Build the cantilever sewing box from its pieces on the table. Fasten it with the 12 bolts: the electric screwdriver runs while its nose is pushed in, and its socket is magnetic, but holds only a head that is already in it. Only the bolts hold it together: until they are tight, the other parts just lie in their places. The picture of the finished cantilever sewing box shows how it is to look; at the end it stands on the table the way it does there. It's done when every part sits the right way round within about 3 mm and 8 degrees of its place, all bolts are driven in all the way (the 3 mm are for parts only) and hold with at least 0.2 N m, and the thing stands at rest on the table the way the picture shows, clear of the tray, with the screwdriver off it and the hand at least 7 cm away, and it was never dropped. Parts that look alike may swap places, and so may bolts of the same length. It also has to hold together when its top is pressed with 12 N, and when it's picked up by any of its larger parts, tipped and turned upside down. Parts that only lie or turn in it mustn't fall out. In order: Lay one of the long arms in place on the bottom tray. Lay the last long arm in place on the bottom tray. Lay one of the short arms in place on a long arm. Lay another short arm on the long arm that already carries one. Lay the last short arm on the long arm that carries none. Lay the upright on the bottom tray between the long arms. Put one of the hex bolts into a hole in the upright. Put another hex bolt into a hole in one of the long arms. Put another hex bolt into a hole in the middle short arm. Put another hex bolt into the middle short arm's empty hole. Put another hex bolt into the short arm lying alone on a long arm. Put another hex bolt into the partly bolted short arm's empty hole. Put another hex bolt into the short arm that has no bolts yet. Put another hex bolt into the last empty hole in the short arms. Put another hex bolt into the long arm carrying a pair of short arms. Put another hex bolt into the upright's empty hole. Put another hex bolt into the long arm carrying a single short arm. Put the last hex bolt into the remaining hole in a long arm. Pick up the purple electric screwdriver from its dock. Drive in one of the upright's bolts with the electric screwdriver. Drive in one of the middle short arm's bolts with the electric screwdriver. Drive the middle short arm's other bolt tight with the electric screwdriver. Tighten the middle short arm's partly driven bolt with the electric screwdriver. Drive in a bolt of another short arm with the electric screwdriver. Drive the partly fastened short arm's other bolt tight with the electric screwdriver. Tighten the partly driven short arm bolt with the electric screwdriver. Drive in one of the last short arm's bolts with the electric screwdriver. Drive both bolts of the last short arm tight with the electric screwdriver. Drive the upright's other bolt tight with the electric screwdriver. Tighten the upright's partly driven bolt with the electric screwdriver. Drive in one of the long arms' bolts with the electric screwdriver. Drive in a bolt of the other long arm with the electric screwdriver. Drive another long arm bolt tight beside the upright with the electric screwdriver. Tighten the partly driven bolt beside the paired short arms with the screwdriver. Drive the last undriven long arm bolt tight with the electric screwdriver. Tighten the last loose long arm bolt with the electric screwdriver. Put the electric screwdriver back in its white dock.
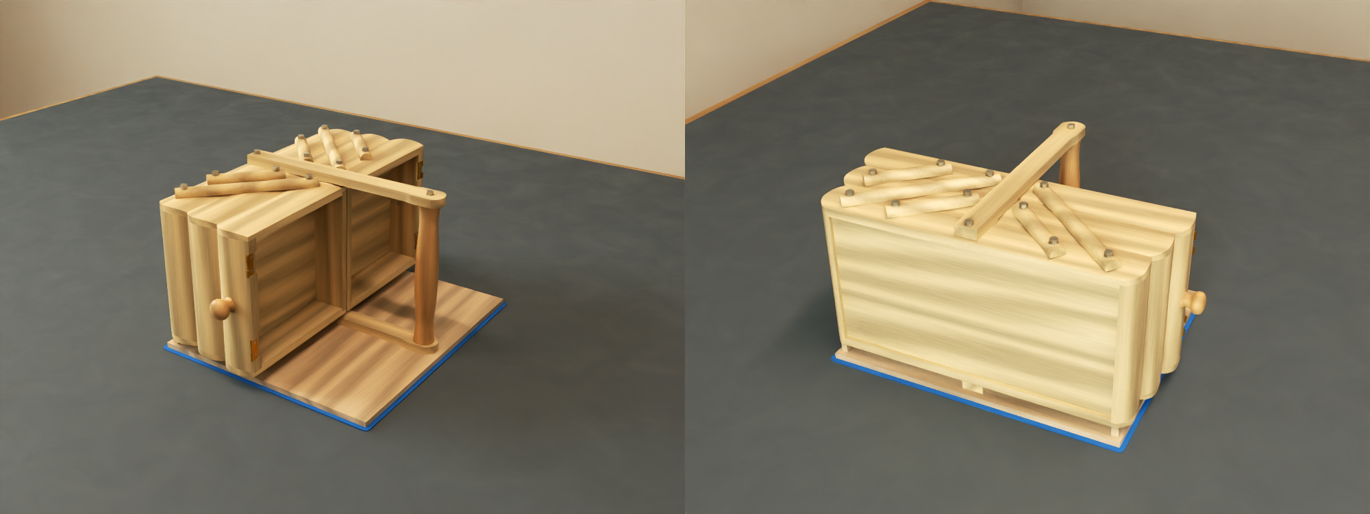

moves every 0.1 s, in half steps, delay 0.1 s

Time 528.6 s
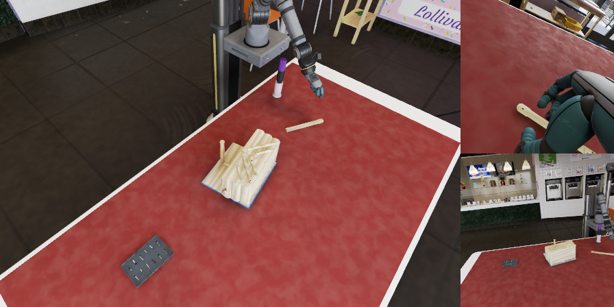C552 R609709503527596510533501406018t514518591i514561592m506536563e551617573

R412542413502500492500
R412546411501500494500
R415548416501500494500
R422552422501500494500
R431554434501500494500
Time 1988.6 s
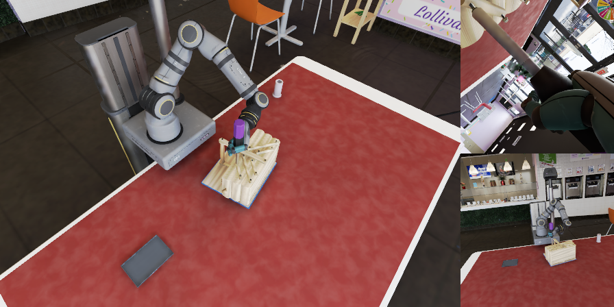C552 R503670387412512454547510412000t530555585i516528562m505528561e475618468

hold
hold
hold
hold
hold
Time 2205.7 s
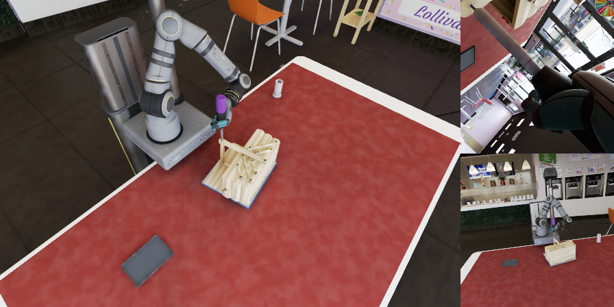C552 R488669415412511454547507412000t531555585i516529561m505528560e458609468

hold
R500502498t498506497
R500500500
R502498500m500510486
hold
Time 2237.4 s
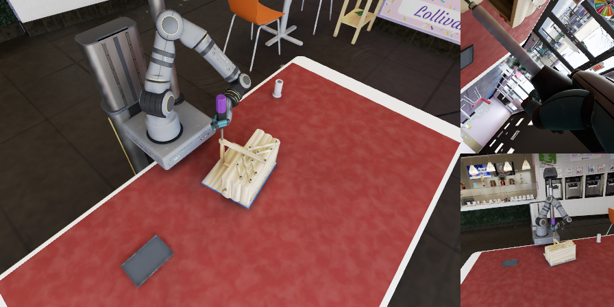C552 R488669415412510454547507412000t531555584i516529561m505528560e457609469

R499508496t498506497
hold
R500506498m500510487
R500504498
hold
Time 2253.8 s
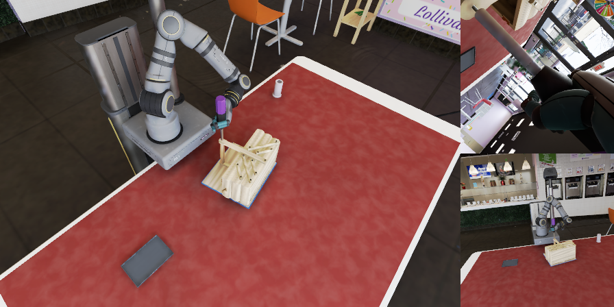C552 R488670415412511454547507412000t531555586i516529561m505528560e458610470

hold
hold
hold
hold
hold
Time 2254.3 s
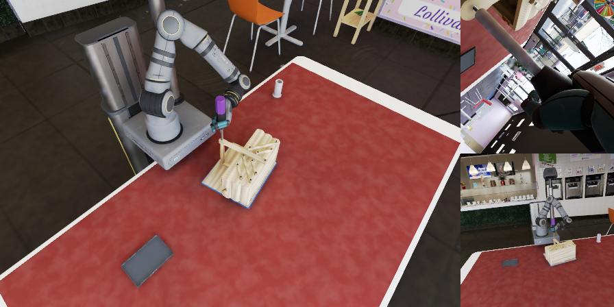C552 R488671415412511454547507412000t531555586i516529561m505528560e458610470

hold
hold
hold
hold
R500498498m500509486
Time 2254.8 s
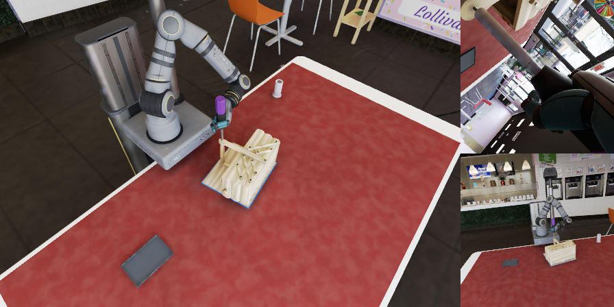C552 R488671415412511454547507412000t531555586i516529561m505528560e458610470

R501496496
R501494496
hold
Rt498508495
hold
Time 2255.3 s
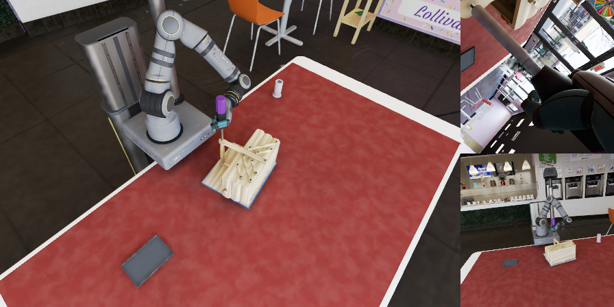C552 R488670415412511454547507412000t531555586i516529561m504528560e458610470

hold
hold
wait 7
Rt497507495
hold
hold
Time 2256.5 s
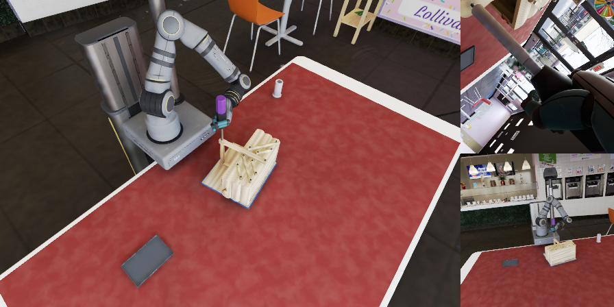C552 R488670415412510454547507412000t531555586i516529561m504528560e458610470

hold
hold
hold
Rt498507496
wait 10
Rt497507496
hold
hold
hold
hold
hold
hold
hold
Rm501510487
hold
hold
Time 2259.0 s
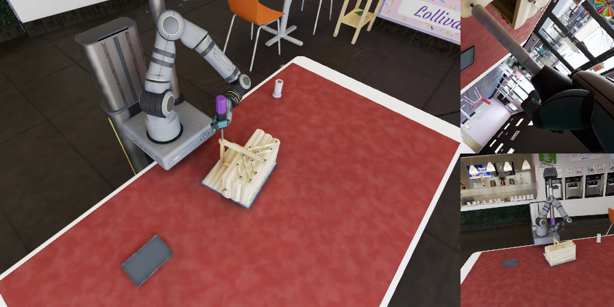C552 R488670415412510454547507412000t531555586i516529561m505528560e458610470

hold
Rt498506496
hold
hold
hold
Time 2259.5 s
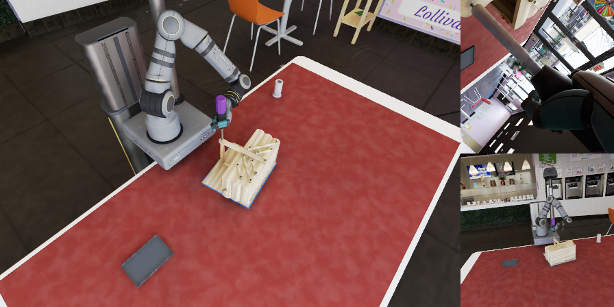C552 R488670415412510454547507412000t531555585i516529561m505528561e458610470

Rm500509486
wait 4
Rm500510486
hold
R499502498
hold
R499504498
R499506498
R499508496
hold
hold
hold
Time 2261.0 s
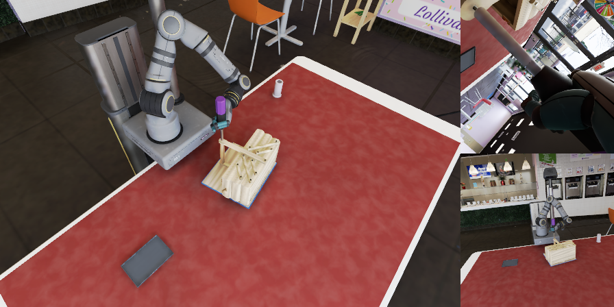C552 R488671415412511454547507412000t531555585i516529561m505528560e458610470

hold
R499504498
hold
hold
hold
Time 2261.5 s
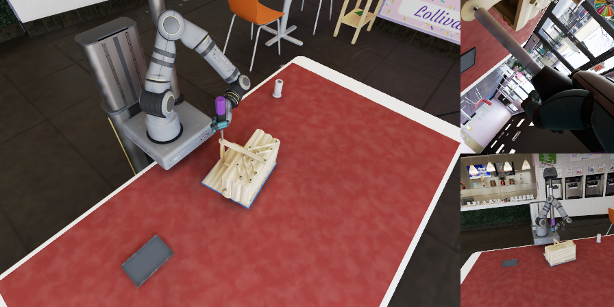C552 R488671415412511454547507412000t531555585i516529561m505528560e458610470

hold
R499504498
hold
Rm500510486
hold
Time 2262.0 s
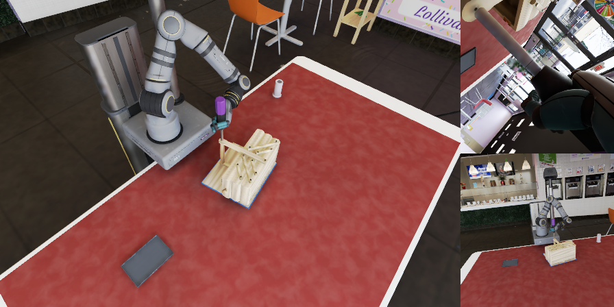C552 R488671415412511454547507412000t531555585i516529561m505528560e458610470

hold
R500504498
hold
hold
hold
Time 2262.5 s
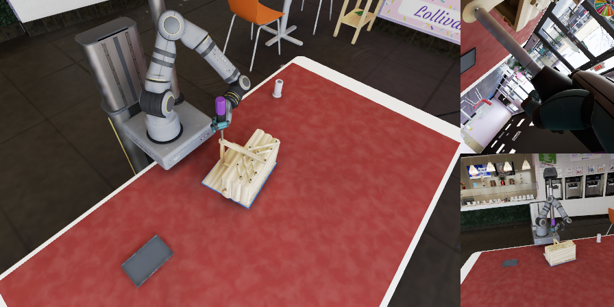C552 R488671415412511454547507412000t531555585i516529561m504528560e458610470

hold
R499502498
hold
Ri502508482
hold
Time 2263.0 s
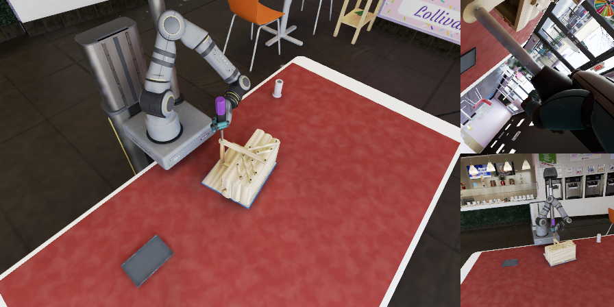C552 R488671415412511454547507412000t531555585i516529561m504528560e458610470

R500504498
hold
hold
R499504496
hold
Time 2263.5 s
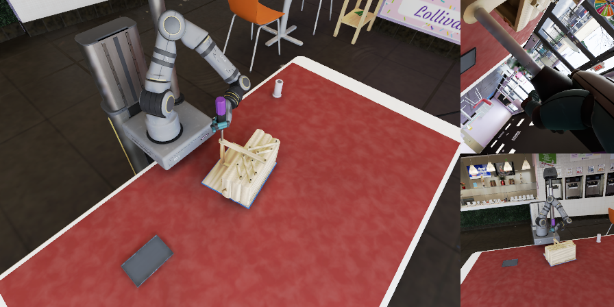C552 R488672415412511454547507412000t531555585i516529561m504528560e459611471

Rt498505497
hold
hold
hold
hold
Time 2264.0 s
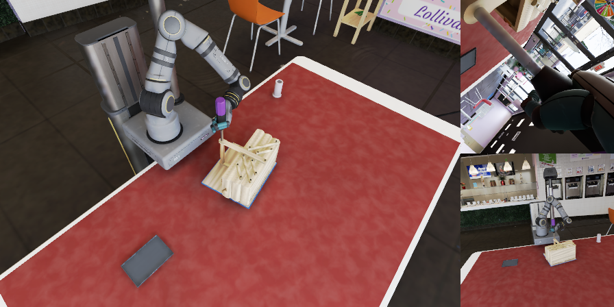C552 R488672415412511454547507412000t531555585i516529561m504528560e459611471

hold
hold
hold
Rt497506497
hold
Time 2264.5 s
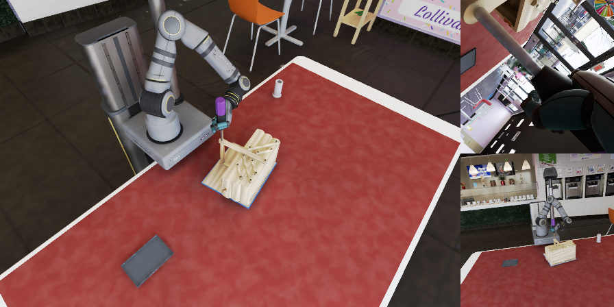C552 R488672415412511454547507412000t531555586i516529561m504528560e459611471

hold
hold
hold
Rt498507496
hold
hold
hold
Rt498507495
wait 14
Rt497507496
hold
hold
hold
hold
hold
hold
Rm501510486
hold
hold
Rt498507496
hold
hold
hold
hold
hold
hold
hold
hold
Rm500509486
hold
hold
hold
hold
hold
hold
hold
hold
hold
hold
hold
Rm500510486
hold
hold
hold
R500502498t497507495
R500498500
R502496500
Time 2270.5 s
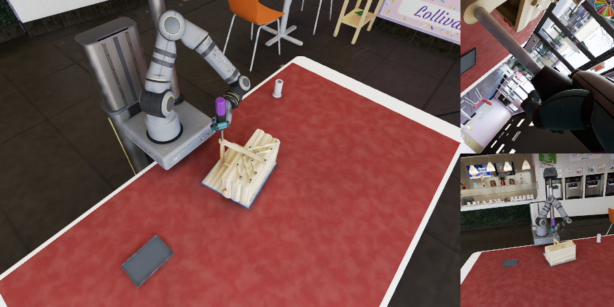C552 R488672415412511454547507412000t531555586i516529561m505528560e459611471

R502496500
R502496499
hold
R500496498
hold
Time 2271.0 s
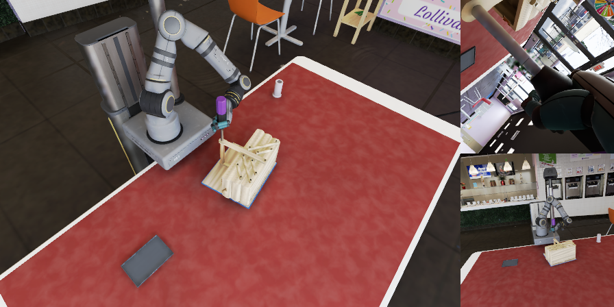C552 R489671415412510454547507412000t530555585i516529561m505528560e459611471

R500492498t498506496
R500486498
R503480495
R513478487
R530480476t498506497
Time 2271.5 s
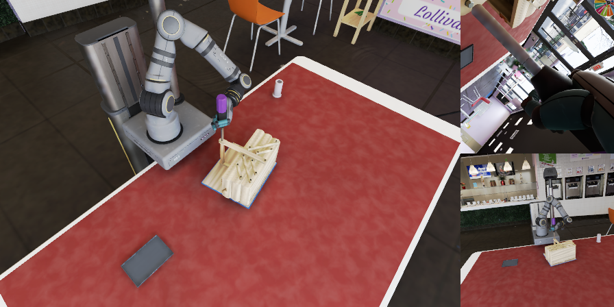C552 R489668415412510454547507412000t531555585i516529561m505528560e458610470

R554486461
R577494451
R593498444
R603498440i501508482
R606498435
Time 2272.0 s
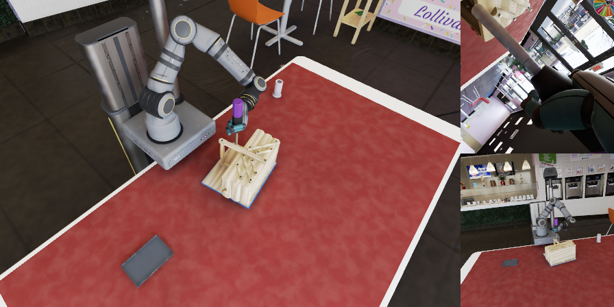C552 R504666406411509455546507412000t531555586i516529561m505528560e468615472

R602500434
R589500439
R574500450
R556500462
R537498474
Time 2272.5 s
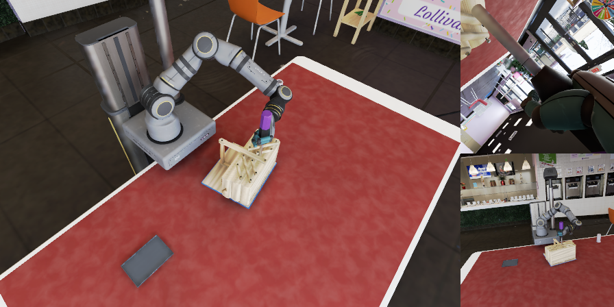C552 R525666394411509455546507411000t531555586i516529561m505528560e486627467

R520498486
hold
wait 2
Ri502508482
hold
hold
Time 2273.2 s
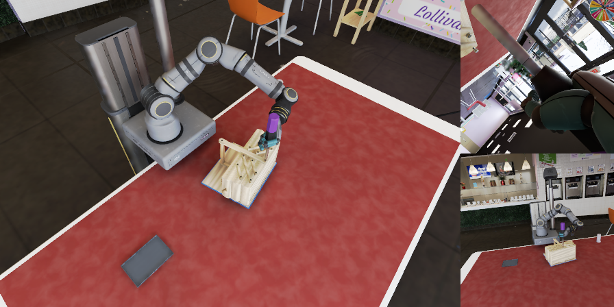C552 R528666391412509454547507412000t531555586i516529561m505528560e490630465

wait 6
Rt497506496
Rm499510487
hold
hold
hold
hold
Rm500510486
hold
hold
Rm501510486
hold
hold
R499498498
hold
Ri501508482
hold
hold
hold
hold
R498502500
R500508500
R500512500
R499512498i502508482
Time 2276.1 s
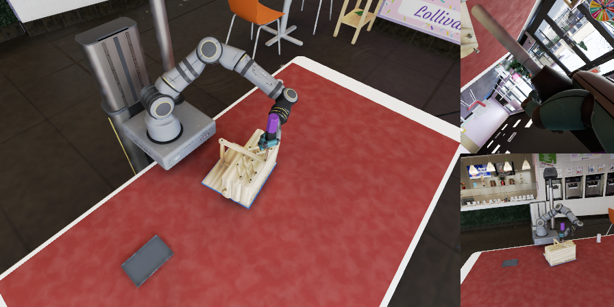C552 R528667391412509454547507412000t530555585i516529561m505528560e490630465

R499510498
R499508498m500509486
hold
R499504498
hold
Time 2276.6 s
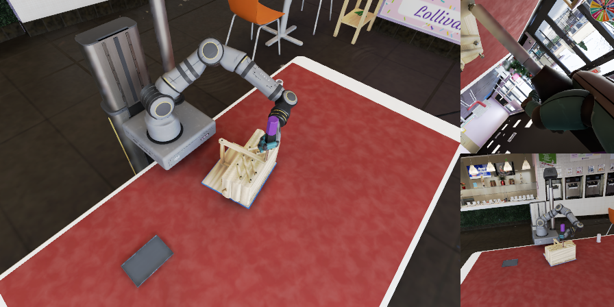C552 R529670391412509454547507412000t531555585i516529561m505528560e491631465

R496506499
R497506497500500500500
R497508497
R497508497
R497510497
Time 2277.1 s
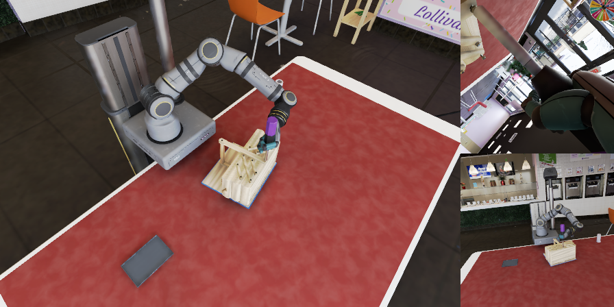C552 R528670391412510454547506412000t530555585i516529561m505528560e491631465

hold
R500508500m500510487
hold
R500506498
hold
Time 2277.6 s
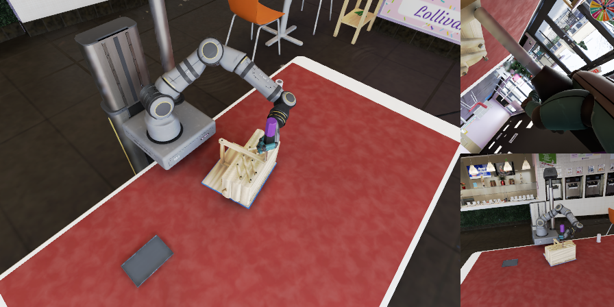C552 R528671391412511454547506412000t530555585i516529561m504528560e491631465

hold
hold
hold
Rt498506496
hold
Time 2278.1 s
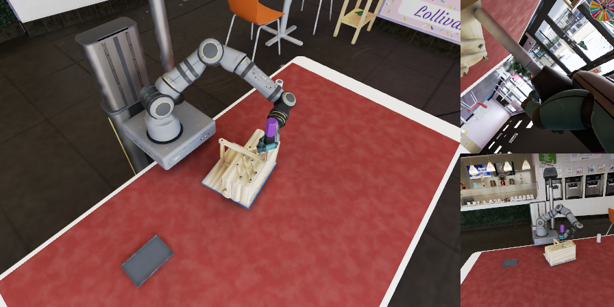C552 R528671391412511454547506412000t530555585i516529561m504528560e491632465

hold
R499506498
hold
hold
hold
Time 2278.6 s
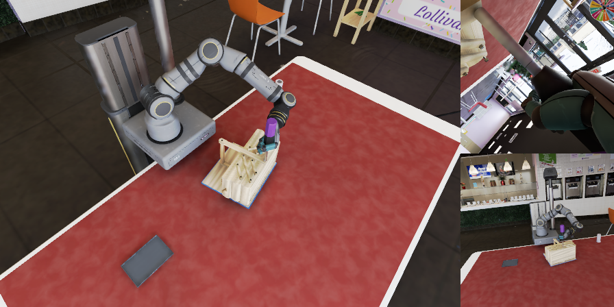C552 R528672391412511454547506412000t531555585i516529561m504528560e491632465

hold
hold
hold
hold
R498504500m500509486
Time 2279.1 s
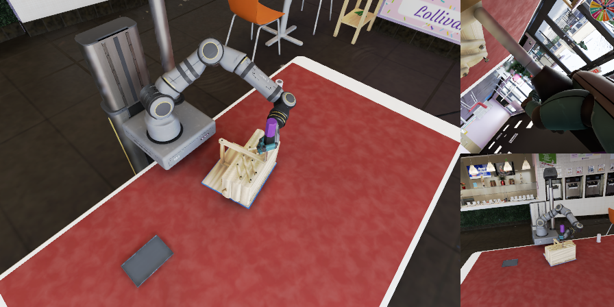C552 R528672391412511454547506412000t531555585i516529561m504528561e491632465

hold
hold
hold
Rt498507496
hold
hold
hold
hold
hold
hold
R499504498500500502500m501509486
hold
hold
hold
hold
hold
hold
hold
hold
hold
hold
hold
hold
hold
Rm500509486
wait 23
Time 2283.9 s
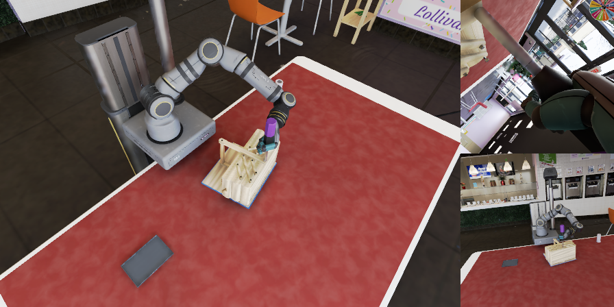C552 R528672391412511454547506412000t531555585i516529561m505528560e491632465

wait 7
R500500498
R500496498
R500494498t497508495m500510487
R500494498
hold
hold
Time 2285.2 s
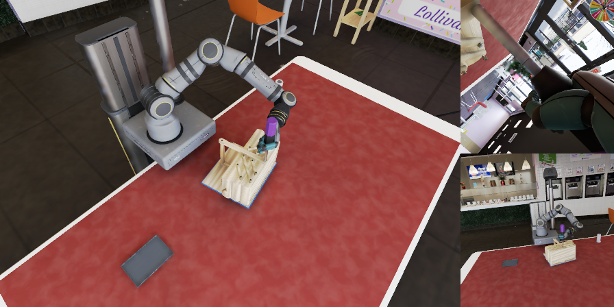C552 R528671392412510454547507412000t531555585i516529561m505528560e490631465

R499494498i502508482
R499492498
R499490498
R498488500
R504482507
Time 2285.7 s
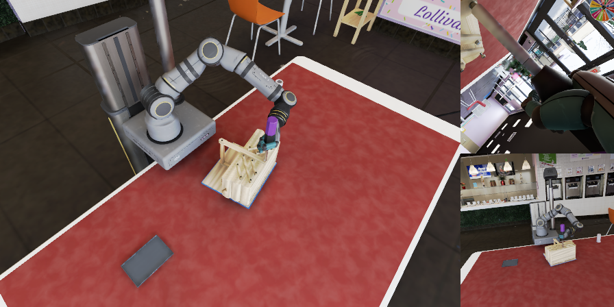C552 R528670391412509454547507412000t531555585i516529561m505528561e490631465

R512476517
R531480536
R546490556t498507496
R561496574m500509486
R568498584
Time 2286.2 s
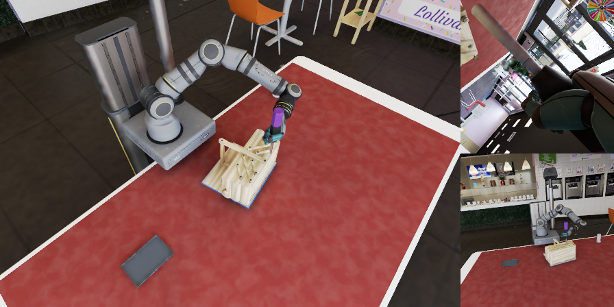C552 R534666399412509454547506412000t531555585i516529561m505528561e491632466

R567498580
R561500572
R546500556
R535498541
R521498524
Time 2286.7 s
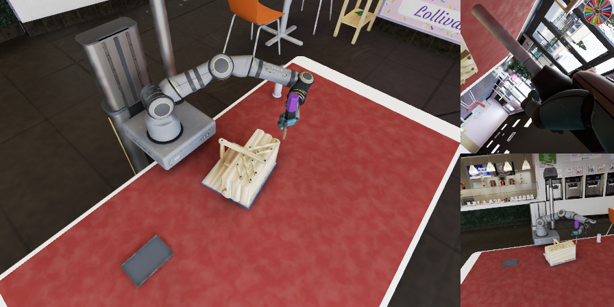C552 R548666416412510454547506412000t531555586i516529561m505528560e498645464

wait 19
Rm500510487
hold
hold
hold
Ri501508482
hold
hold
hold
hold
hold
hold
hold
hold
Ri502508482
hold
hold
hold
hold
hold
Rt497507495
hold
hold
hold
hold
Rt498506496
hold
Rt498506497
hold
hold
hold
hold
hold
hold
hold
hold
hold
hold
hold
hold
Rt497506496
hold
Ri501508482
R493498496
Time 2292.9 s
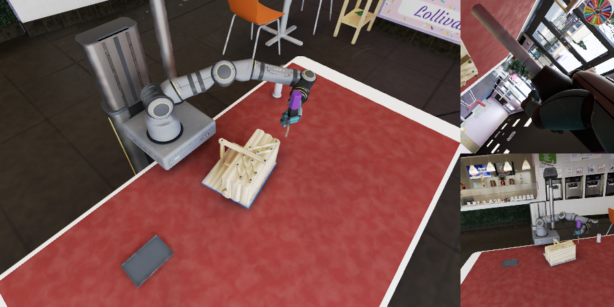C552 R550667418412509454547506412000t531555585i516529561m505528560e501650461

R480498489
R465498483
R456500479e469456534
R458502480
R469502484
